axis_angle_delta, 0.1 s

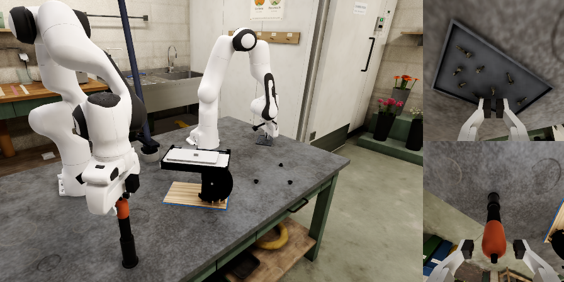R 564 -370 225, 0 0 -100, -65 76 0, 56. L 253 698 28, 0 1 -100, -89 45 0, 7. Camera 1133 -550 649, -69 60 -41, 65 76 2

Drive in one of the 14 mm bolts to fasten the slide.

right position: 0.0 0.0 -1.4; rotation: -0.27 -0.94 -0.21 0.3
left position: 0.0 -0.1 -0.8; rotation: -0.79 -0.03 0.61 0.6; gripper: 0.8
